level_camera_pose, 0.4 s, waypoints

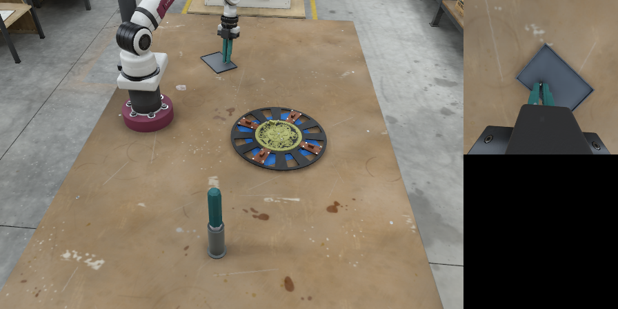R -20 786 1393, -8 98 -17, -92 -1 39, 6. Camera 1563, 0 69 72, 100 0 0
R495697598492598483408499539006

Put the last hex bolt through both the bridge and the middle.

R496692596490598484408496539000
